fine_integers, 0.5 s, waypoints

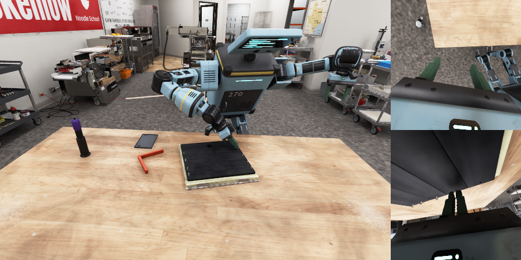R 495 -182 57, 17 60 -78, -97 26 0, 6. L 440 371 257, 0 0 -100, -50 -86 0, 71. Base. Camera 1292 -552 594, -87 17 -47, 19 98 1
49477,-18215,5702,-15521,20243,5389,620,44000,37082,25730,-30309,8200,9,7106,0,0,0

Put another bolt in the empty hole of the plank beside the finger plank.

49473,-18183,4971,-15528,20242,5388,2,44000,37079,25729,-30309,8204,8,7106,0,-8,-2
